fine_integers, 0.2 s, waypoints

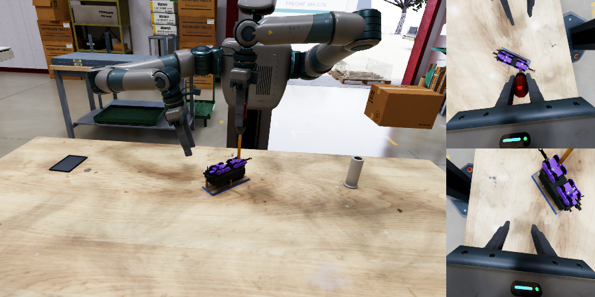R 462 -233 80, 0 28 -96, 100 1 0, 60. L 535 -55 225, -1 0 -100, -97 24 1, 30. Base. Camera 1369 -67 527, -90 -4 -44, -7 100 4
46173,-23256,7991,-20603,-20804,-2949,6008,53529,-5508,22504,19305,-24714,-57,3030,0,0,0

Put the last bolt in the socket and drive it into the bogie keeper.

46215,-23334,7991,-20598,-20806,-2937,6008,53523,-5530,22230,19313,-24726,-51,2028,15,25,2
